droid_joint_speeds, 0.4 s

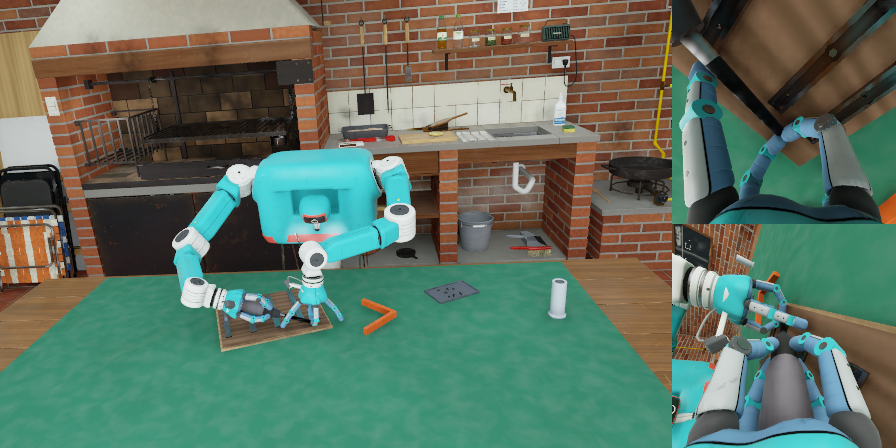R joints 55 34 -47 59 128 -70 113, 536 -84 823, -14 92 -37, -30 -39 -87, 22, tips 0 -17 122, 17 0 123, 0 19 123, -18 0 123. L joints 77 24 -72 72 -103 79 -94, 519 43 774, 4 -9 -100, -92 -39 0, 0, tips 0 6 111, 87 0 116, 0 -6 111, -86 0 116. Torso joints 367. Base. Camera 1813 334 1543, -93 -14 -33, -13 99 -7

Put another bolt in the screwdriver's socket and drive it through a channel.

[-0.06, -0.04, 0.14, 0.02, -0.14, -0.07, -1.28, 0.94, 0.000, 0.000, 0.000, 0.000, 0.000, 0.000, 0.000, 0.000, 0.000, 0.000, 0.000, 0.000, -0.01, -0.01, 0.00, -0.01, 0.00, -0.01, 0.00, 1.00, 0.000, 0.000, 0.000, 0.000, 0.000, 0.000, 0.000, 0.000, 0.000, 0.000, 0.000, 0.000, 0.004, 0.000, 0.000, 0.000]
